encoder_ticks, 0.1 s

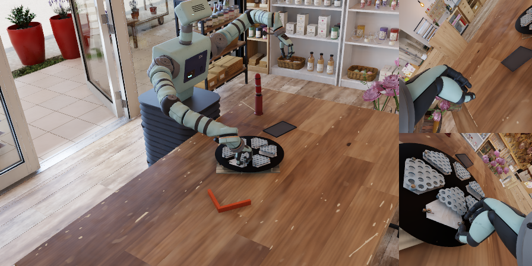R joints 72 59 -67 52 145 -76 -56, 613 -328 39, -1 -3 -100, 30 95 -4, 8, tips 14 25 90, 15 54 92, 5 36 62. L joints 58 105 -28 121 114 -76 55, 469 332 295, 0 0 -100, -98 18 0, 10, tips 13 -27 105, 18 -51 105, 3 -50 105. Torso joints 188. Base. Camera 1396 -1573 1007, -55 68 -48, 80 60 -7
2863,2718,1281,2645,3699,1186,1411,8,14,25,90,15,54,92,5,36,62,2704,3247,1730,3430,3348,1186,2669,10,13,-27,105,18,-51,105,3,-50,105,188,0,0,2048

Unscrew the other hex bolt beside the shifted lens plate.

2857,2733,1277,2676,3681,1224,1440,8,14,25,90,15,54,92,5,36,62,2704,3248,1730,3430,3348,1186,2669,10,13,-28,105,18,-51,105,3,-50,105,188,0,0,2048
